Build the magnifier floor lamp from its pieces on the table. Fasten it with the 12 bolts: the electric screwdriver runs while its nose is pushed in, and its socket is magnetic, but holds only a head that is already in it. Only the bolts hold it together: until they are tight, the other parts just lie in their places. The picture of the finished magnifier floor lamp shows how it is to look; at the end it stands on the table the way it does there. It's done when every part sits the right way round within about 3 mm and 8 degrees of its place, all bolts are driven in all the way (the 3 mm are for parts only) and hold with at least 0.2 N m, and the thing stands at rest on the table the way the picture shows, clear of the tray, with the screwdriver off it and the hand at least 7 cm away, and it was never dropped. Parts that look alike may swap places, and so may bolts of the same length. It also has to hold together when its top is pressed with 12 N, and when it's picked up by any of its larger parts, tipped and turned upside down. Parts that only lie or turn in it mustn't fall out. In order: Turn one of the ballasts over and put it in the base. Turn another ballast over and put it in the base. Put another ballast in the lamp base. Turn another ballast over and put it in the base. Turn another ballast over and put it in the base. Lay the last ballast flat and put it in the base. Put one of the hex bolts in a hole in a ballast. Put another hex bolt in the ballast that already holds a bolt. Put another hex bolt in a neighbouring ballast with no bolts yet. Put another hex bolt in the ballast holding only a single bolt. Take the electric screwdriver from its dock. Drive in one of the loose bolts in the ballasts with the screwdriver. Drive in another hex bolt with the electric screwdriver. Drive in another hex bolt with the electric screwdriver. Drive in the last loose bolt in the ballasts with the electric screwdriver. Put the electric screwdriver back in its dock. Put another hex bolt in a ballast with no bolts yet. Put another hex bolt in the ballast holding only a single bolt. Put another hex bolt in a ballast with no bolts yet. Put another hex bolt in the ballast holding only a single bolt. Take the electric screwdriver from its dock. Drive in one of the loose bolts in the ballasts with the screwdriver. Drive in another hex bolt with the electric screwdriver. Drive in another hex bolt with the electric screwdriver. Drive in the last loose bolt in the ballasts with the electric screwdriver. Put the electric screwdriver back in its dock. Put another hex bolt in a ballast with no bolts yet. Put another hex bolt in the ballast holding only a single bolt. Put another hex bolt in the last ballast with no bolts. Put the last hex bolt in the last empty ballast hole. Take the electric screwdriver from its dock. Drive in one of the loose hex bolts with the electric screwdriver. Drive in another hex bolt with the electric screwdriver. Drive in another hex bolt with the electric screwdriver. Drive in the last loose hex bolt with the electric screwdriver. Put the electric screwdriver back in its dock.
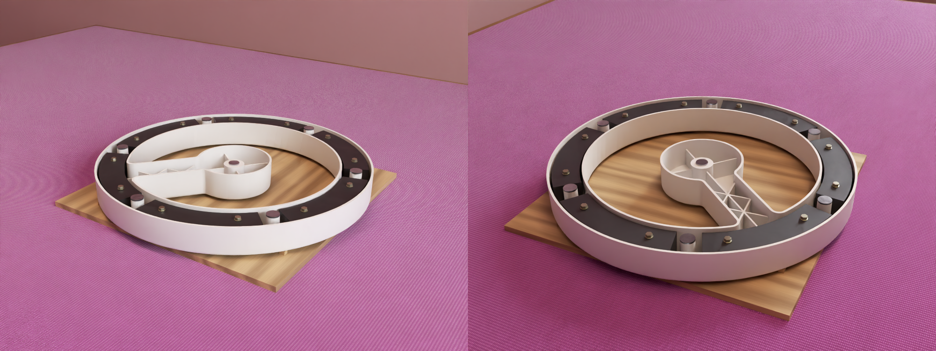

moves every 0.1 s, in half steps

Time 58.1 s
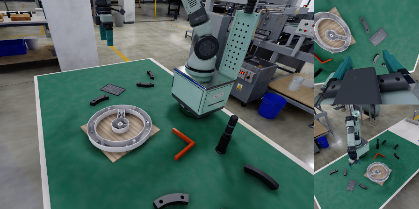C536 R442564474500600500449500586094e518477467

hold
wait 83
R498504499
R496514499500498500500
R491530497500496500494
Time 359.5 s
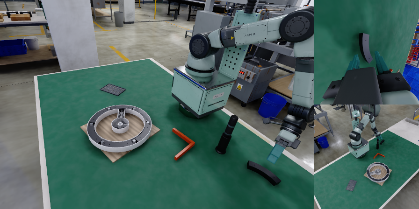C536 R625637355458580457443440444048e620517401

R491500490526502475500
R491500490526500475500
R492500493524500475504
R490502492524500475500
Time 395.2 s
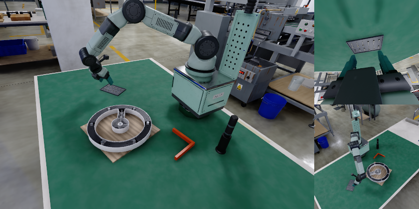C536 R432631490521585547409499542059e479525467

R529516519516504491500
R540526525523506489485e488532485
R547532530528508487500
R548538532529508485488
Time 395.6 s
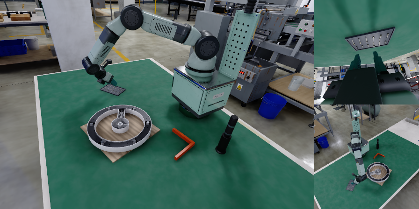C536 R441637495531574560412499547033e477531464

R544536531526508486500
R534528523521506489497
R522520514513504492500
R514514507508502495500
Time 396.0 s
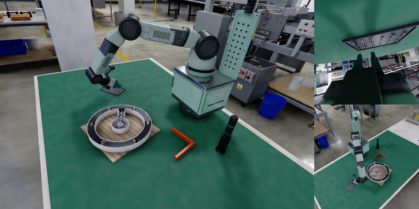C536 R447642500539562568414499550026e475541460

hold
R502502501
hold
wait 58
R500500500500500500485
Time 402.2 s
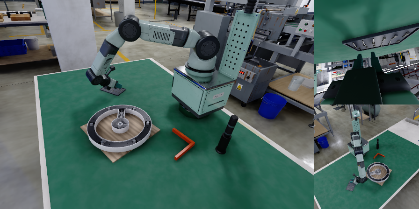C536 R448643500539562568414500550026e474542460

R499502502
R501506504
R500510506
R499514508
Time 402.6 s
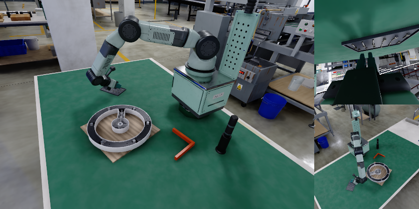C536 R448644501539562568414500550011e474543460

R499514508500498500500
R501514504
R499512502
R499510502
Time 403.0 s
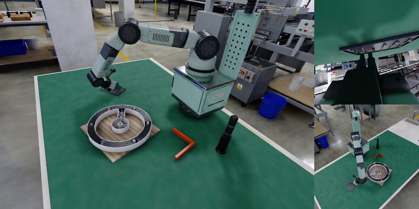C536 R447647502539562569413500550011e474546460

R500506500
R500506500
hold
hold
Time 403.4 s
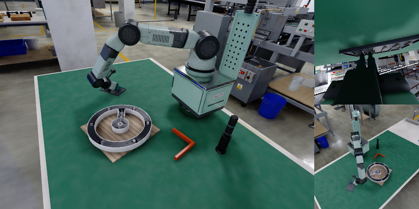C536 R447648502539562569413500550011e474547460

R500500500500500500489
hold
hold
hold
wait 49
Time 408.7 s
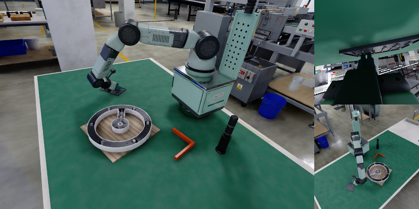C536 R447648502539562569413500550006e474547460

R502498501
R503494499
R502486494495500502500
R505480487492500505500
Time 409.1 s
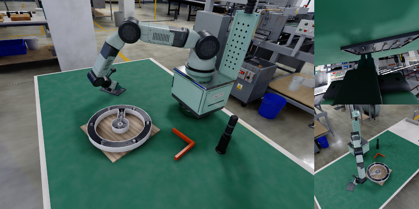C536 R448646501538563567413500549006e474544461

R510478478487500508500
R514478467481500512500
R517480459474500514500
R520484456470500517500
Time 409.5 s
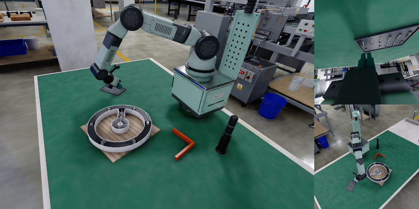C536 R451642494531576557413499549006e477531462

R521486452468500518500
R522488451468500518500
R523488449468500518500
R522488451469500516500
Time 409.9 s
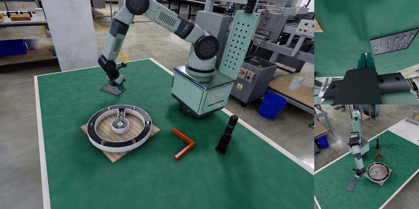C536 R456639483520591538413498549006e483516466

R520490450468500518500
R520490450468500518500
R522492451468500518500
R523492449468500518500
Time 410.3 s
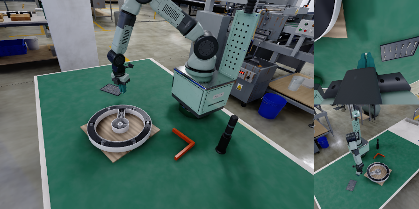C536 R460637472506599515413498549006e489506472

R523492449468500518500
R520494450469500516500
R520496450468500518500
R522496451470500519500
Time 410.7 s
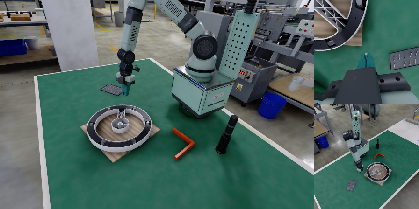C536 R465636462493599492413498550006e493501478

R523496449470500519500
R523498449468500518500
R522498451469500516500
R521498452469500516500
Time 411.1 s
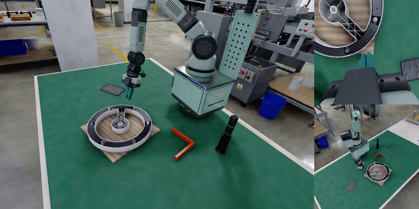C536 R470635451480593470414497550006e494501482

R519498458472500518500e491518514
R515500463476502515500
R512500472481502510500
R509502482489500507500
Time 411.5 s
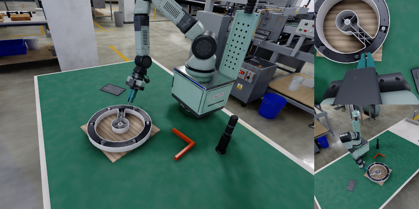C536 R473635444471585456414497552006e492505485

R503502491495498502500
R501500496
hold
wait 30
R500502500
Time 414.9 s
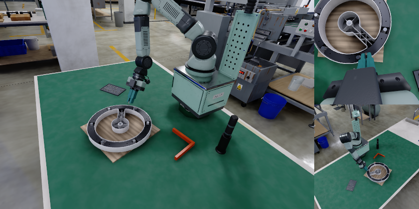C536 R473635443471584455414498551006e492506486

R500504500
R500506500
R500508500
R500510500
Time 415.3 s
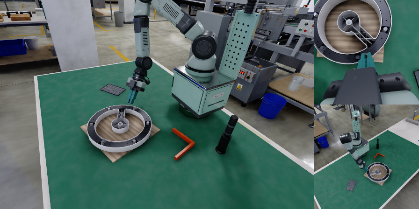C536 R473636443471584455414498551006e491507486

R500510500
R500508500
R500506500
R500504500
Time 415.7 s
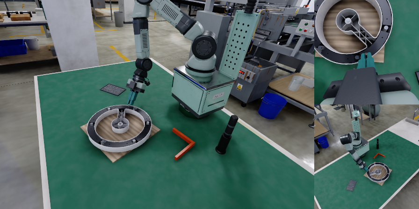C536 R473638443471584455414498551006e490509486

R498504499
R498506499
R500500500
hold
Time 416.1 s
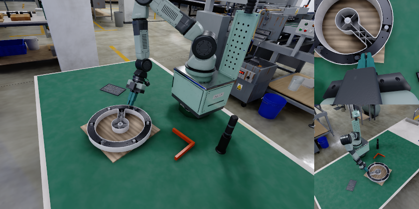C536 R473639443471584455414498551006e489509486

hold
hold
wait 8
R499502497
hold
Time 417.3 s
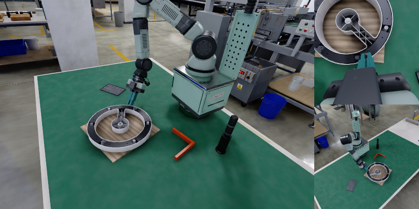C536 R473638443471584455414498551006e490509485

hold
R500502500
hold
R501502503
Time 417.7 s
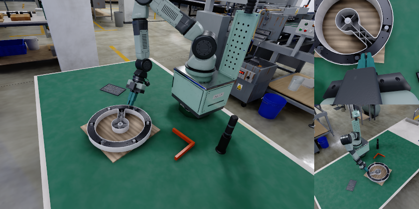C536 R473639442471584455414498551006e489509485

R499502502
hold
R498502499
R500502500
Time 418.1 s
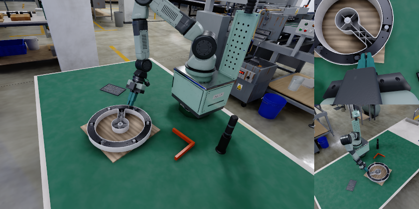C536 R473639443471584455414498551006e489510486

R500502500
R500502500
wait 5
Re495500483
hold
hold
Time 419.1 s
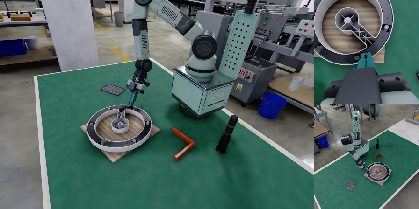C536 R473639443471584455414498551006e489510484

R500502500500502500514
R500502500500500500505
R501502498500500500500
hold
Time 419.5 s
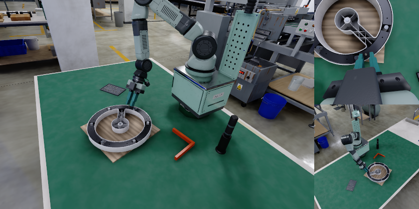C536 R473639443471584455414498551013e489510483

hold
hold
hold
hold
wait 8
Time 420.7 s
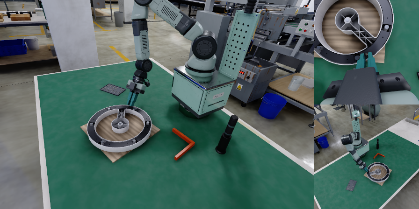C536 R473639443471584455414498551011e489510483

hold
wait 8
R497498501
R494494504503500499504
R490490511508500496500
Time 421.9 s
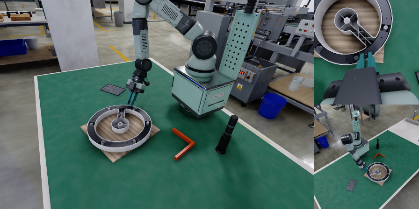C536 R472639443471585456414498551012e489509483

R484488520515500495500
R475488529520502492500
R465490538526502488500
R460492545531502486500
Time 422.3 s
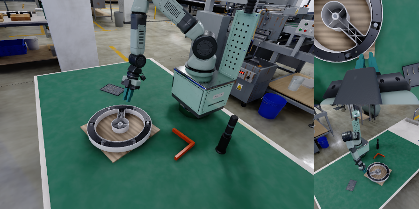C536 R466636450477593471414495551015e492503480

R459494549533502486500
R459496549533500486500
R459498549533500484505
R457498548533500484500
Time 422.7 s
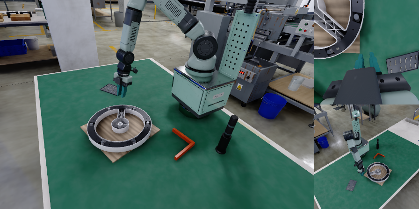C536 R457636461488599494414493550020e493501476

R458498546533500486500
R456500550534500487500
R456502550534500487500
R459504549533500486500
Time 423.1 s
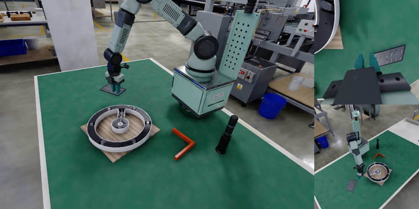C536 R448636471498598518413489548020e489506470

R459504549533500484500
R459506549535500485500
R457508548534498487505
R457508548533498486500
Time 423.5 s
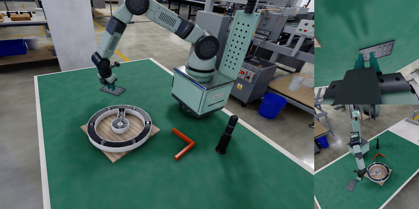C536 R439637482508591541411488545025e483516464

R457508548533498486503
R459510549533498486500
R457512548533498484500
R458512546533498486500
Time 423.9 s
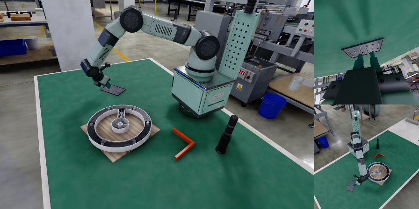C536 R430639492518577561410488541023e477532459

R461514543531496486500
R465512538527496489500
R473510528522498491506
R480508520515498495500
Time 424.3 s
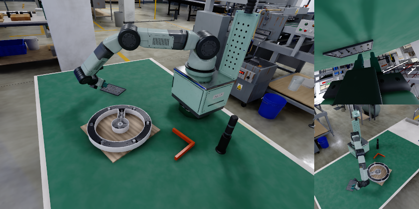C536 R424641499523563575408488538027e474551457

R489506513508498496500
R495502507504500499497
R499500502502500501500
hold
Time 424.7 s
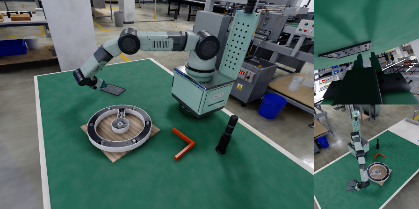C536 R423642501523561576408488537026e473556457

R500500500
hold
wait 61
R500502500500500500484
R499506502
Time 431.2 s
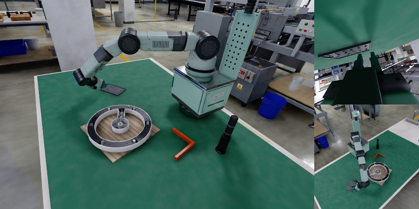C536 R423642501522561576408488537018e473556457

R499510504
R499514508
R499516508
R498516506
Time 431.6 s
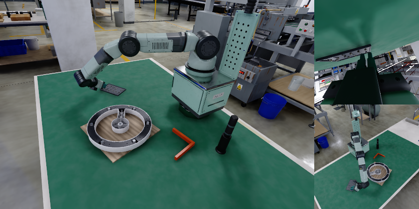C536 R422645502523561576408488537010e473559457

R499514504
R499510502
R500508500500498500500
R501504498501494498500
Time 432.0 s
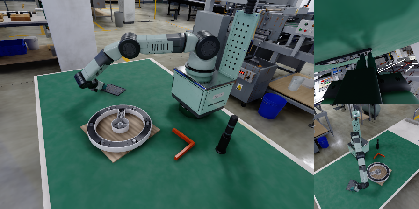C536 R422647502522561577407488536010e473561458

R501502498501492498500
R503500499500492500500
R503500499501492498500
R500500500499494496500
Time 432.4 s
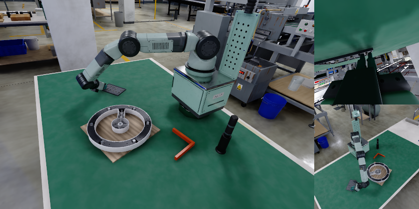C536 R423647502518560578405490530010e473559456

R500502500496496492500
R499504502493498489500
R497504501493500489500
R499502502495500490500
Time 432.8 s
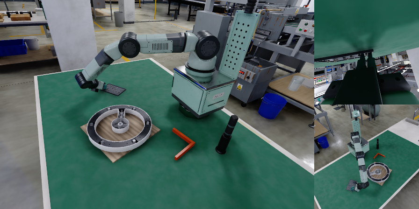C536 R422648502522562576404498529010e473561458

R500502500
R500502500499500497500
hold
hold
R500502500500500500490
